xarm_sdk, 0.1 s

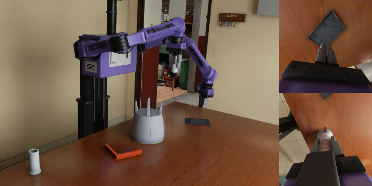R 499 34 378, 0 -1 -100, 100 2 0, 35. L 583 271 109, -11 6 -99, -90 42 13, 8. Base. Camera 1288 -1297 619, -59 77 -26, 79 62 4
right.set_servo_cartesian([499.1, 34.4, 377.7, -180.0, 0.3, 91.1])
right.set_gripper_position(321)
left.set_servo_cartesian([582.7, 270.8, 109.3, 172.5, 0.5, -115.2])
left.set_gripper_position(68)
base.move(0.0, 0.0, 0.0)

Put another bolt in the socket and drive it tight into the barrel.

right.set_servo_cartesian([499.2, 34.5, 378.4, -180.0, 0.3, 91.1])
right.set_gripper_position(231)
left.set_servo_cartesian([592.0, 291.6, 89.7, 176.8, 12.5, -118.7])
left.set_gripper_position(79)
